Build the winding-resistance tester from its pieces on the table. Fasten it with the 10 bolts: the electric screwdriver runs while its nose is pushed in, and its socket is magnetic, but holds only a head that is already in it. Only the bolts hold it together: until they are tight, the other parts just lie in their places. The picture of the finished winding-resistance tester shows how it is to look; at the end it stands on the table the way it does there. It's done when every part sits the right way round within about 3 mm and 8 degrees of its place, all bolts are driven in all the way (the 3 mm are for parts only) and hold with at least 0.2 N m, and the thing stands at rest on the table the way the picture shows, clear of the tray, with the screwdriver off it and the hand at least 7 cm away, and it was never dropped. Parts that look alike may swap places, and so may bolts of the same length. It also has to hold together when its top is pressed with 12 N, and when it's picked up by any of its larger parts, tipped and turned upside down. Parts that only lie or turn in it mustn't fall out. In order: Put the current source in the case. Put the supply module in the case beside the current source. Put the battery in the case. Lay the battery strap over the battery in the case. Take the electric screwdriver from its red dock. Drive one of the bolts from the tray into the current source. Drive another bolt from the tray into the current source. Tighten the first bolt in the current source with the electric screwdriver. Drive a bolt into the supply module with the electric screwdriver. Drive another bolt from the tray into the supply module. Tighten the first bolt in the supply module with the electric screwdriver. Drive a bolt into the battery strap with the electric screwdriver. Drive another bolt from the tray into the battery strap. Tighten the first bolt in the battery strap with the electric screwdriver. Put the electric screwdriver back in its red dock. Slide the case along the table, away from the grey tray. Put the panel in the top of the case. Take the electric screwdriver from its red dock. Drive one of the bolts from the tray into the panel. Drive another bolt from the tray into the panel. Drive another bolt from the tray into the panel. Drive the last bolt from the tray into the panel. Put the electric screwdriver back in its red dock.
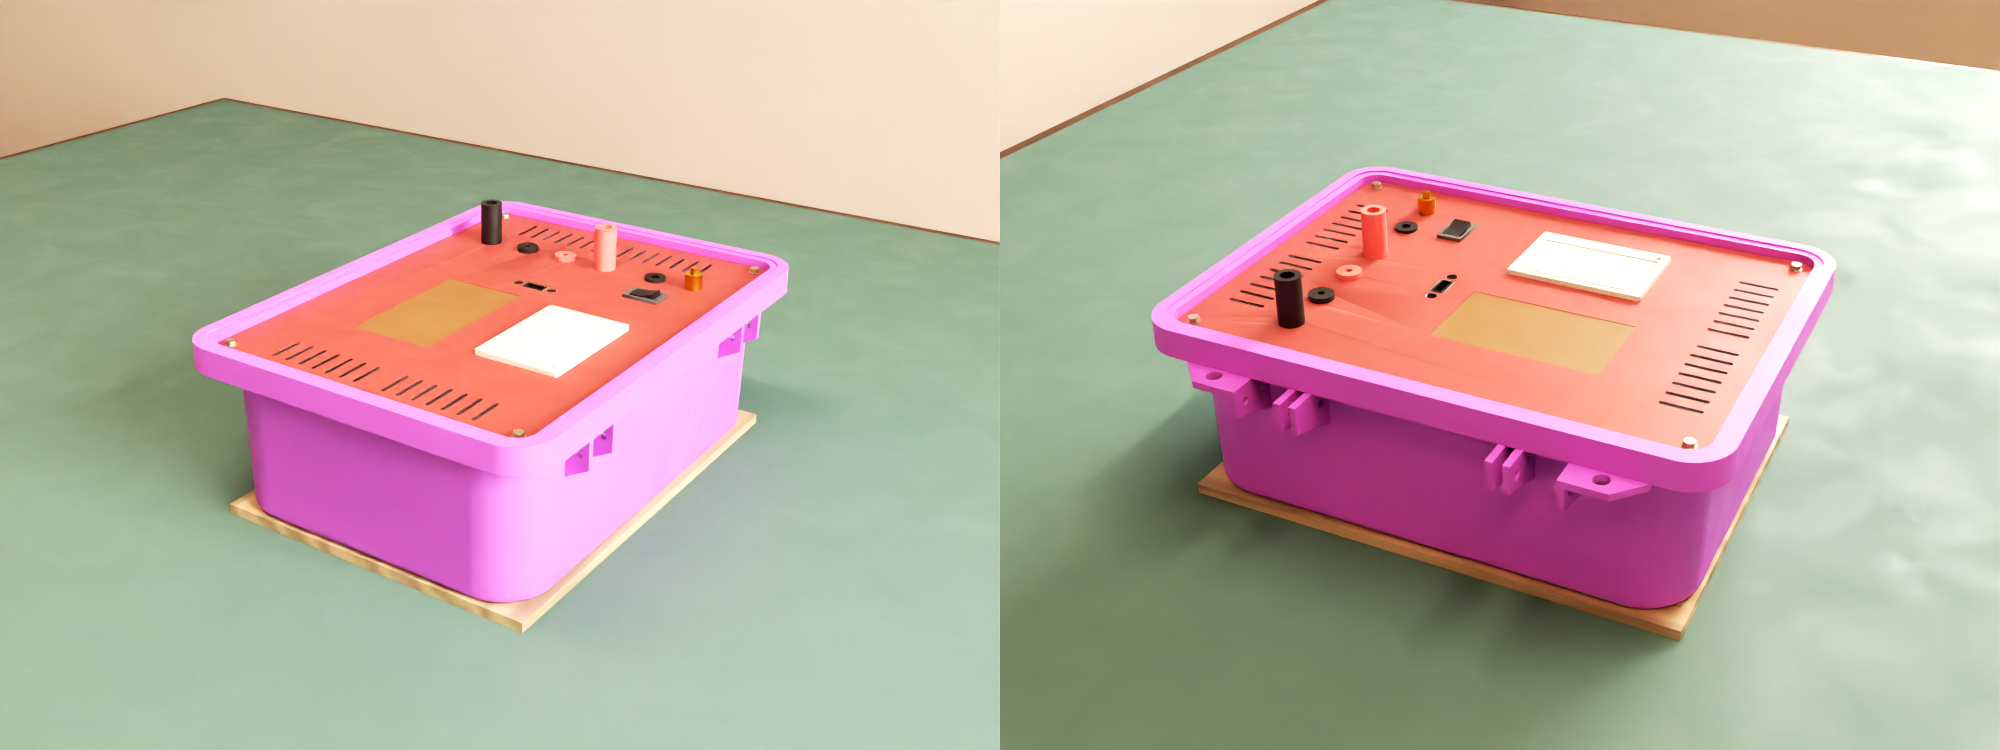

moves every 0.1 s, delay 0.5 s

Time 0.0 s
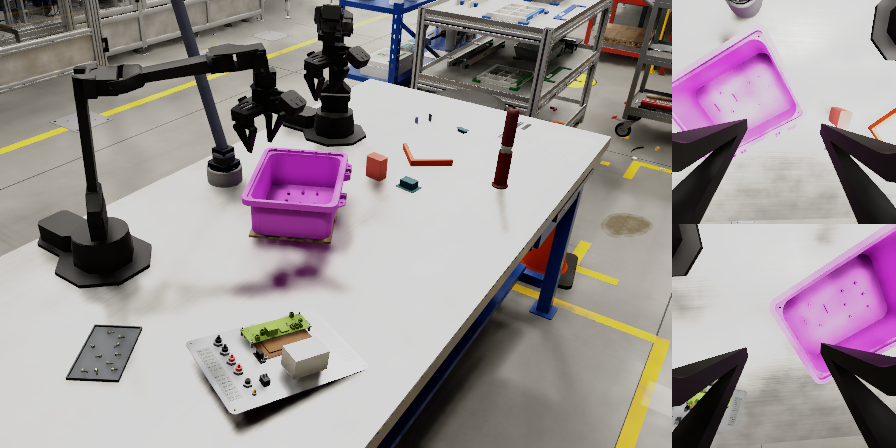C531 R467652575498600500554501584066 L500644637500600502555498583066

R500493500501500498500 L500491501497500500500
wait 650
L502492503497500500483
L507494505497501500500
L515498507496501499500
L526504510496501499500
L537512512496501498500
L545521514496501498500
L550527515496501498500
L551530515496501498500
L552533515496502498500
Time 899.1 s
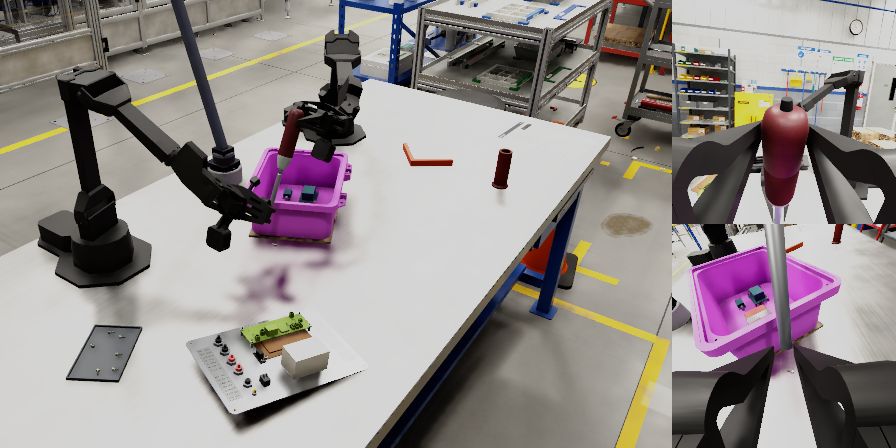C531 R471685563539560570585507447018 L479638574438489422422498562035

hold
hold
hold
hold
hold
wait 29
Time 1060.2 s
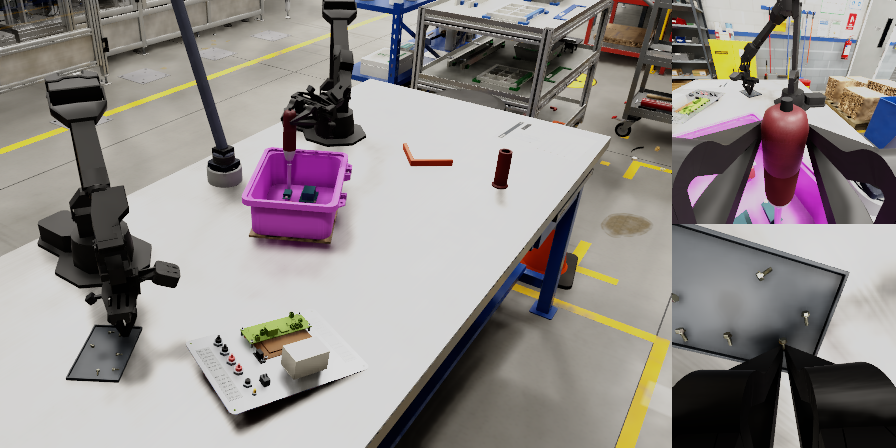C531 R410711484497600500466499594002 L473662633433526431429500570035

L494468472498500499500
L494478468498500499500
L495489470499500499500
L495494477
L495497485
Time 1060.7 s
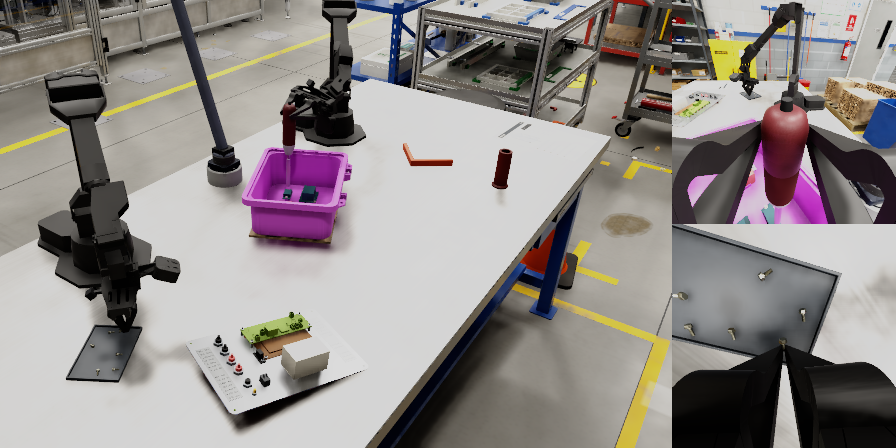C531 R411709485497600500466499594002 L473656631433527431428499570035

L496499493497500500500
L497497496497500501500
L497494498498500501500
hold
L497491500
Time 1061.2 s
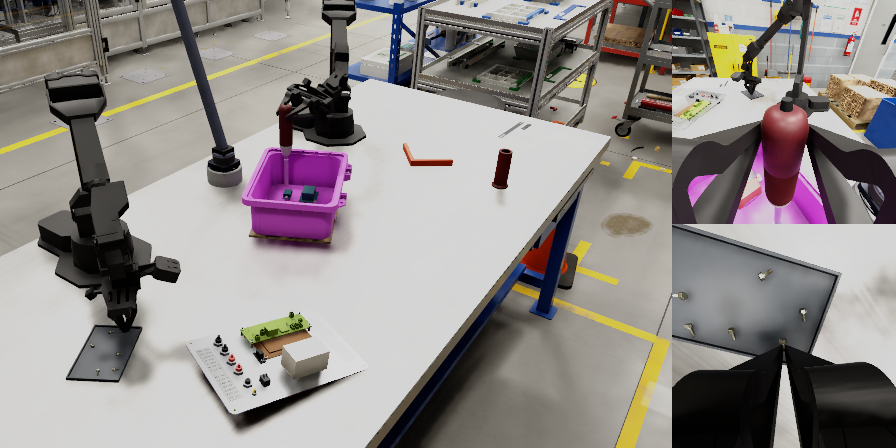C531 R411709485497600500466499594002 L472654622434530431427499569035

hold
hold
hold
hold
hold
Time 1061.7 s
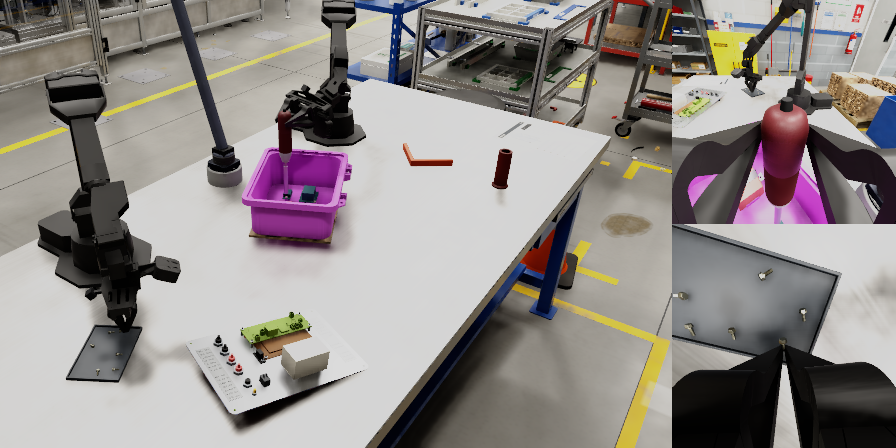C531 R411709485497600500466499594002 L471658620434531431427499569035

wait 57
L498488500
L500491500
L502495501
L502496501
hold
hold
hold
hold
